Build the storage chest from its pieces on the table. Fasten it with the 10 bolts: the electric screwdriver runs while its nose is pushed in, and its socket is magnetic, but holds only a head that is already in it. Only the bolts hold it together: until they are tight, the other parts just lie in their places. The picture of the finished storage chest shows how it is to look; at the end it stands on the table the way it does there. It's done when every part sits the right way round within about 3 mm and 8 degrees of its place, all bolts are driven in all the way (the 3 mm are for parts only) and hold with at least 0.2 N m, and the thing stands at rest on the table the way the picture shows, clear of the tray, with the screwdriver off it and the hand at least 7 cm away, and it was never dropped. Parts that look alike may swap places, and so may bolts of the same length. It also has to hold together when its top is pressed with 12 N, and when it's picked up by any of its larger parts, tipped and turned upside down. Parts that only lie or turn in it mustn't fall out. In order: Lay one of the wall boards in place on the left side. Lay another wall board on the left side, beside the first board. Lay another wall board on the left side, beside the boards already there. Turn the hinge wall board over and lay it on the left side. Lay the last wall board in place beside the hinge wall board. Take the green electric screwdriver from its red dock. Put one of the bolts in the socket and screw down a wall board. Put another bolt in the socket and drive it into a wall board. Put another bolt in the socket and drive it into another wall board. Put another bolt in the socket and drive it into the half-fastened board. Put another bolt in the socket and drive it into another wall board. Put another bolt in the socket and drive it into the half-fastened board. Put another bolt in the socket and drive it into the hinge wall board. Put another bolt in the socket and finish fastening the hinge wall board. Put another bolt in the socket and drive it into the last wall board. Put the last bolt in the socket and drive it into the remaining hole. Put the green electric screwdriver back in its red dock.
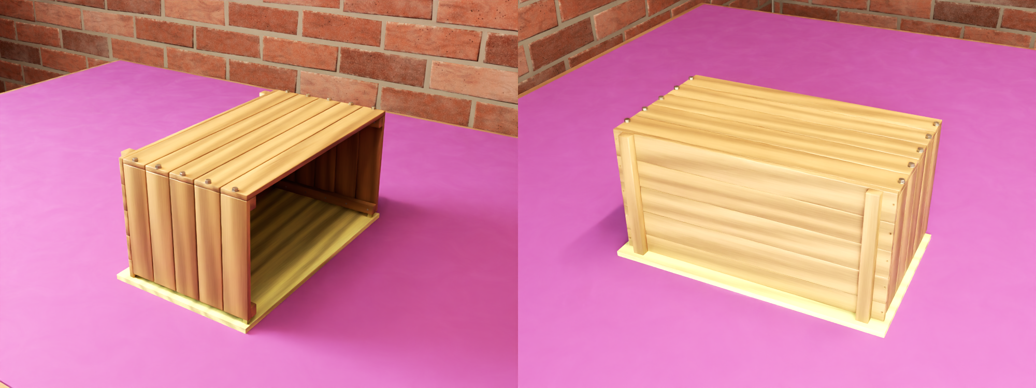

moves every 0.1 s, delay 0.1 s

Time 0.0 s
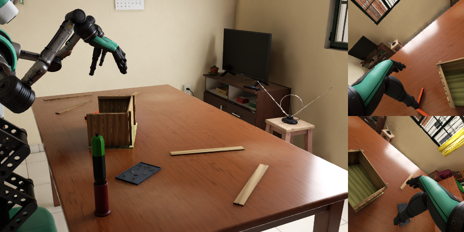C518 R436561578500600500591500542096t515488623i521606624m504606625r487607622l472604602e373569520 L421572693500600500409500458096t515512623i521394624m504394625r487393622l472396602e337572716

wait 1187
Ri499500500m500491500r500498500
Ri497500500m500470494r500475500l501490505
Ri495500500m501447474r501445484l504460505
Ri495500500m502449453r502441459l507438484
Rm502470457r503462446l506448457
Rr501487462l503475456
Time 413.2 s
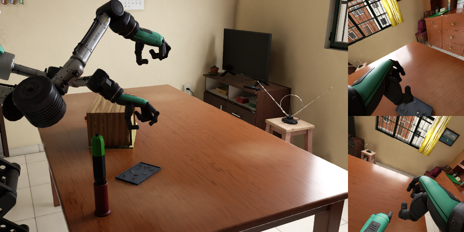C518 R484546528511594532594480528020t517522606i517571607m506544574r490540566l479539559e423554444 L476600526527593476406520472020t517477606i517429608m506456574r490459566l479461560e383573595

B510449511
B509453510
B508458509
B507462509
B506467508
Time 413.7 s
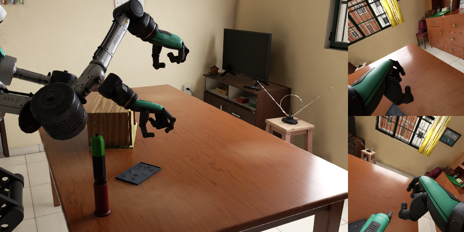C518 R498546512509594532593480532020t517522606i517571607m506544574r490540566l479539559e440554426 L489600509528593477408520468020t517477606i517429608m506456574r490459566l479461560e394573574

B505473506
B504479504
B503484503
B502490503
hold
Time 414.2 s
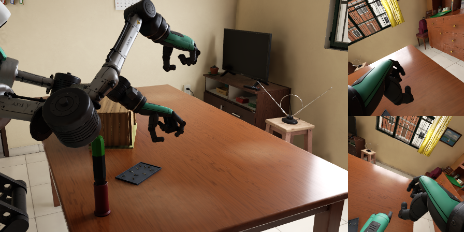C518 R505546504509594532592480534020t517522606i517571607m506544574r490540566l479539559e449554416 L496600501529593478408520466020t517477606i517429608m506456574r490459566l479461560e400573564

hold
hold
hold
hold
hold
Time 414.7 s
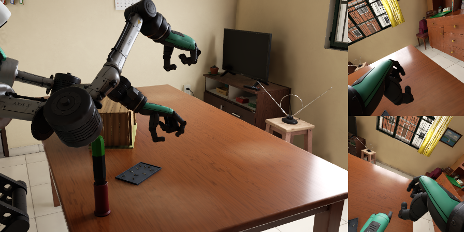C518 R505545504509594532592480534020t517522606i517571607m506544574r490540566l479539559e449554416 L496600501529593478408520465020t517477606i517429608m506456574r490459566l479461560e400573564

hold
hold
hold
hold
hold
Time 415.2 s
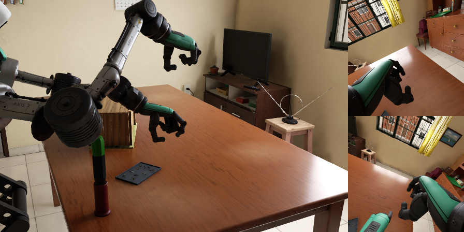C518 R505546504509594532592480534020t517522606i517571607m506544574r490540566l479539559e449554416 L496600501529593478408520466020t517477606i517429608m506456574r490459566l479461560e400573564

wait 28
L497498499497502500500
L494497498493505501500
L491496497489508502500
L489496497486510502500
L488496497485512502500
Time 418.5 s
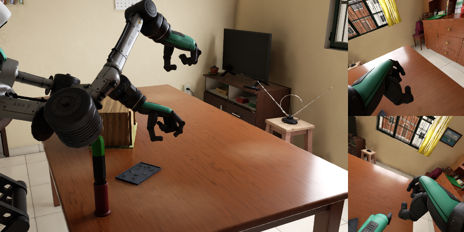C518 R505546504509594532592480534020t517522606i517571607m506544574r490540566l479539559e449554416 L494599499526591468406516470020t517477606i517429608m506456574r490459566l479461560e398575567

L487496497485512502500
L487496496484512502500
L488497496484511503500
L488497496484511503500
L488497496484512502500
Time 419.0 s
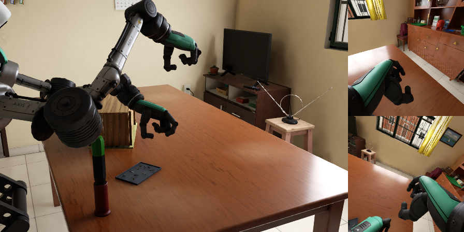C518 R505546504509594532592480534020t517522606i517571607m506544574r490540566l479539559e449554416 L487597496513579441401506487020t517477606i517429608m506456574r490459566l479461560e391581574

L488499496485512502500
L488500495485511502500
L488499494484511502500
L487499494484511503500
L487499494485512503500
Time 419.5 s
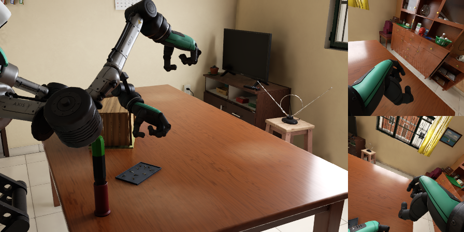C518 R505546504509594532592480534020t517522606i517571607m506544574r490540566l479539559e449554416 L481595493496560420400502506020t517477606i517429608m506456574r490459566l479461560e387586576

L488500494485512502500
L488501494484511502500
L488502493484511502500
L488502493485512502500
L487501493485512502500
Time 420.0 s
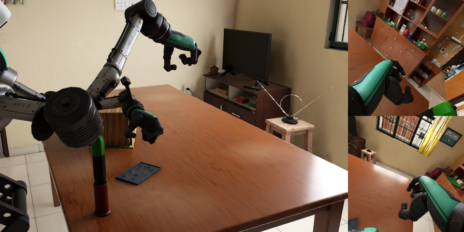C518 R505546504509594532592480534020t517522606i517571607m506544574r490540566l479539559e449554416 L473595489477536410403502526020t517477606i517429608m506456574r490459566l479461560e384594570

L487502492484511503500
L488503492484511503500
L489503492485512502500
L489503493485512502500
L489503493485511502500
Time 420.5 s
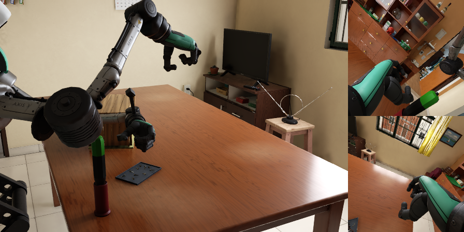C518 R505546504509594532592480534020t517522606i517571607m506544574r490540566l479539559e449554416 L466595486457509410411508544020t517477606i517429608m506456574r490459566l479461560e384599559

L489504493485511503500e509497482
L489505492485512503500e513492483
L491505493485512502500
L493505495486510502500e518484478
L496505495489508502500
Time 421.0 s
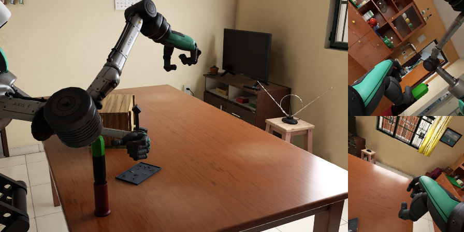C518 R505546504509594532592480534020t517522606i517571607m506544574r490540566l479539559e449555416 L460596482439484422421519558020t517477606i517429608m506456574r490459566l479461560e390597549

L498503498493505501500
hold
hold
hold
hold
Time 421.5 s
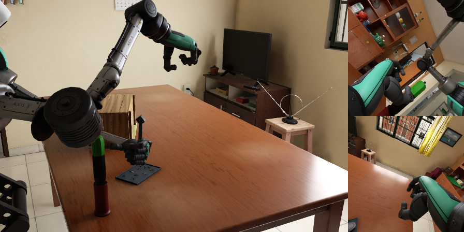C518 R505546504509594532592480534020t517522606i517571607m506544574r490540566l479539559e449554416 L459597482434474430425524561020t517477606i517429608m506456574r490459566l479461560e395591542

L500500499
hold
hold
hold
Lt508495503i500498500m500499503r500500501
Lt532480502i502495499m499496512r500499507l500499502
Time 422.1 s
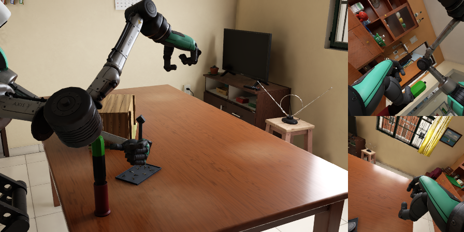C518 R505546504509594532592480534020t517522606i517571607m506544574r490540566l479539559e449554416 L459597481434474430425524562020t517477606i517429608m506456574r490459566l479461560e395591541

Lt547461493i503493498m498481526r499492521l497496512
Lt542446479i504493497m499467530r497473535l494486523
Lt520445469i503495498m499467523r497466531l491476526
Lt502463477i503498499r497471518l492478518
Lt497483487i502499500m500489504r500485505l494485508
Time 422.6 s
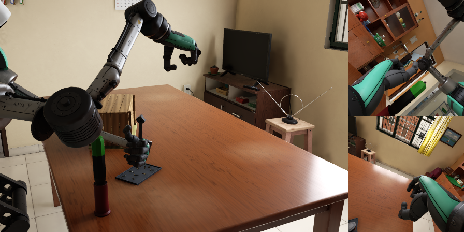C518 R505546504509594532592480534020t517522606i517571607m506544574r490540566l479539559e449554416 L459597481434474430425524562000t572424592i521420605m505427607r487438600l474449583e395591541

Lt494493496r500494501l497492503
Lt496498500l499496501
Lt497498501
Ll500499500
hold
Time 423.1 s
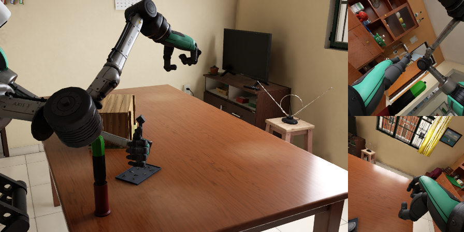C518 R505546504509594532592480534020t517522606i517571607m506544574r490540566l479539559e449554416 L459597481434474430425524562000t565405580i523420605m505416611r487422605l469432591e395591541

hold
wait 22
L499499500
L494498496501500499500e493508512
L487497492503500498500
L480494486504500498500e481518529
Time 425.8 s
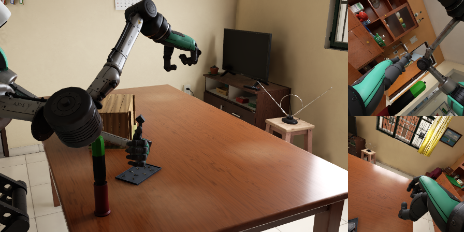C518 R505546504509594532592480534020t517522606i517571607m506544574r490540566l479539559e449554416 L458597481434475429425524562000t564404580i523420605m505416611r487422605l468432591e394592543

L474492481505499497500
L470492480506499497500
L469491481506499497500
L472492484505499498500
L475495487503499498500
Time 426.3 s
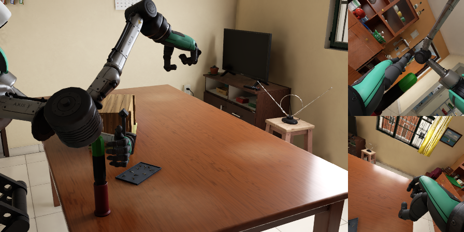C518 R505545504509594532592480534020t517522606i517571607m506544574r490540566l479539559e449554416 L445594472433485427426522563000t564404580i523420605m505416611r487422605l468432591e383601556

L481497491
L486499494501500499500
L492499496
hold
hold
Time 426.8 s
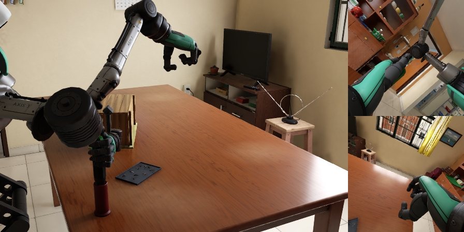C518 R505546504509594532592480534020t517522606i517571607m506544574r490540566l479539559e449555416 L436592467434489426426521563000t564404580i523420605m505416611r487422605l468432591e378605560

hold
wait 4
L499500501
L497502504497500500500
L495505509494500499500
L493507513493500497500t501501500e490506500
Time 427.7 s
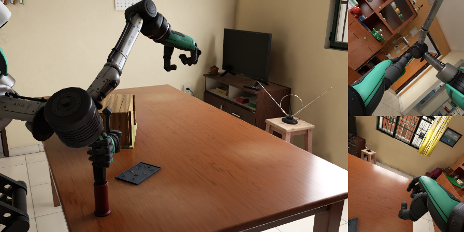C518 R505546504509594532592480534020t517522606i517571607m506544574r490540566l479539559e449554416 L435593468434487426426523563000t564404580i523420605m505416611r487422605l468432591e377605560

L492508515492500497500t500500499
L494507511493500498500
L497505507496500499500i500501500m500507497r501507497
L498504505m500514492r501514492
Lt500500501m500514492r501513492
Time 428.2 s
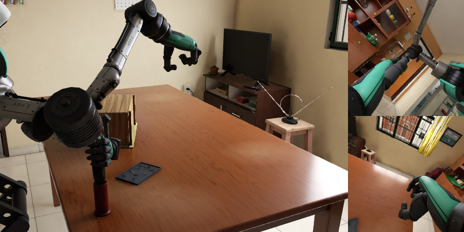C518 R505546503509594532592480534020t517522606i517571607m506544574r490540566l479539559e449554416 L433595473433483428427533560000t564404579i523419605m505420610r487426604l469430592e373608559

L499503503500499501500m500512491r500512491
Lm500511490r500500501
Lt499500500i499506496m500502498r500502498l500506495
L500502501i499507495m500503498r500503498
Li500507496m500503497r500503497l500506496
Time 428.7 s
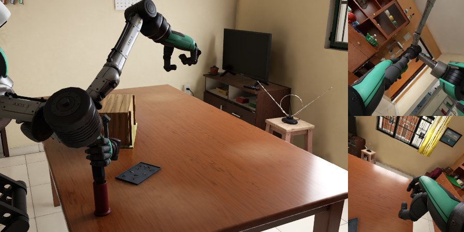C518 R505546503509594532592480534020t517522606i517571607m506544574r490540566l479539559e449554416 L432595474433482428427534560000t564404580i523423603m505435599r487436597l469432590e373608559

L501502501i500506497r500503497l500505497
L502501499501499503500i500506497m500504496r500504497l500505497
L504500496501500505500i499506497r500503497
L505499494501500506500t499499500
L506498493501499506500m501502497r501502498
